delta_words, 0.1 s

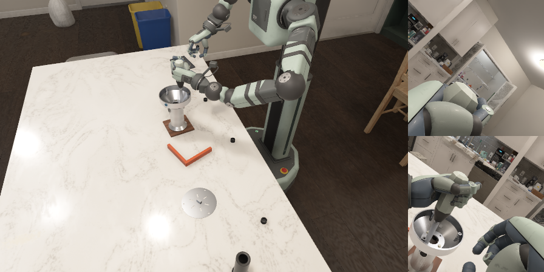R -31 578 1042, -5 93 -35, -94 -16 -28, 6, tips 15 26 90, 15 53 91, 5 37 62, -8 34 55. L -113 546 977, -35 -20 92, 91 15 38, 0, tips 31 -52 87, 17 -30 65, 5 -27 62, -7 -24 58. Base. Camera 1613, 0 70 71, 100 1 0

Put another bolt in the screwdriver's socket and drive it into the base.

R right 0 close 1t500501500i500499500m500500500r500500499 L down 6 near 1 tipaway 0t497489494i501494478m500490484r499489484 B500500500
